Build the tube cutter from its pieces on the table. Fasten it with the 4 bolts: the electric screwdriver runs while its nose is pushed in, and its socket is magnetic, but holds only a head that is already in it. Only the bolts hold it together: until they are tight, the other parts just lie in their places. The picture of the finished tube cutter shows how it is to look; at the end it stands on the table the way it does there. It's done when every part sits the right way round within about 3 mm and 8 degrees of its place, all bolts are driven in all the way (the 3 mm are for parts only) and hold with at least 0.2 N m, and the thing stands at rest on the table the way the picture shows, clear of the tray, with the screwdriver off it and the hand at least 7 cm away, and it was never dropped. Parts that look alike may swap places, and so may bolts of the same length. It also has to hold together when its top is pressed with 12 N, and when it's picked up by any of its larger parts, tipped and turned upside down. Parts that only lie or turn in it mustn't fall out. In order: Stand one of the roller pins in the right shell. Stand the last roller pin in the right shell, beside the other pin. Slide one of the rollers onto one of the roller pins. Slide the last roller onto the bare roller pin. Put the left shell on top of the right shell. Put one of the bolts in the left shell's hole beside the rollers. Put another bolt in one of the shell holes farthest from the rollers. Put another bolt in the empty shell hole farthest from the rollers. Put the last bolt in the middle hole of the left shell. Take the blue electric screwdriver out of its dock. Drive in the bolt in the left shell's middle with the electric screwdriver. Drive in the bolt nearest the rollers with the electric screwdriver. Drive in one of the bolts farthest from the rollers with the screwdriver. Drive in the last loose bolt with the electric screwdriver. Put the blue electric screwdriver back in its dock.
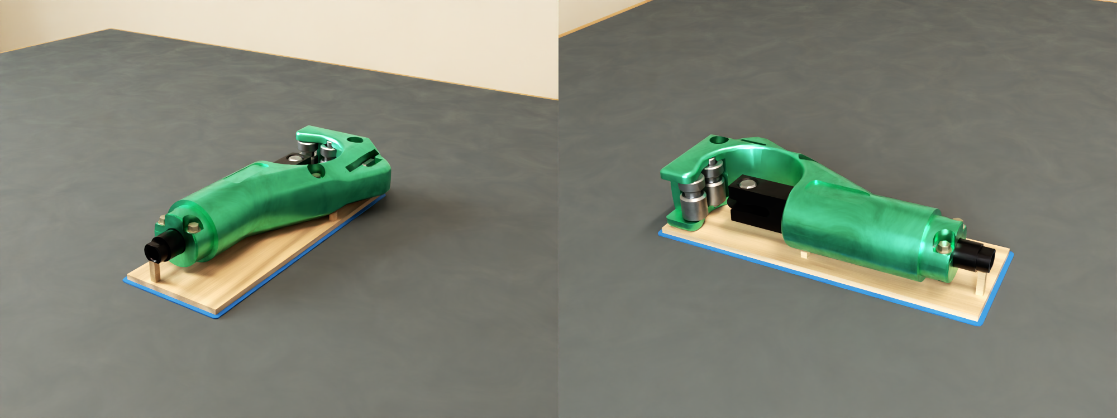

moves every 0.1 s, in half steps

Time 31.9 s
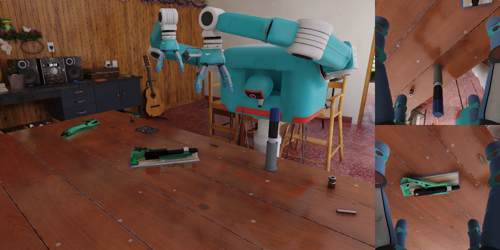C518 R482522543500600499573500431126t500427623i572500623m500572623r428500623e464501607 L521532468500600500428500569126t500573623i573500623m500427623r427500623e582495433

R501498502 L501498502
hold
hold
hold
hold
R502496501
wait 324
Li504500498r496500498
Li511500494r489500494
Li516500491r484500491
Li518500488r482500488
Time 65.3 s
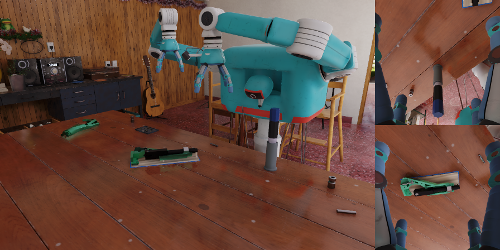C518 R482522543500600499573500431126t500427623i572500623m500572623r428500623e464501607 L521532468500600500428500569126t500573623i582500618m500427623r418500618e582495433

Li514500491r486500491
Li509500493r491500493
Li504500497r496500497
hold
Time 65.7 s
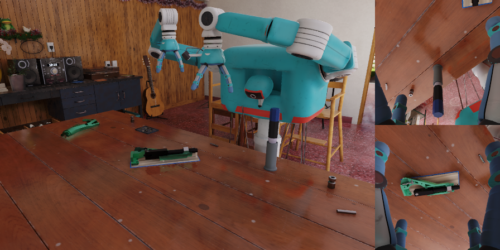C518 R482522543500600499573500431126t500427623i572500623m500572623r428500623e464501607 L521532468500600500428500569126t500573623i596500608m500427623r404500608e582495433

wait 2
Rt500501500i499500500m500499500r501500500 Lt500499500m500501500
R505500494498498499500t500503501i495500502m500495502r505500502 L509500495500502500500t500495500m500505500
R511506482494494495500t500509503i487500504m500487504r513500504e501494496 L521510487500506500500t500494500m500506500e523490481
R519514465491488492500t500517504i474500505m500474505r526500505e500490492 L538524474500512500500t500488500m500512500
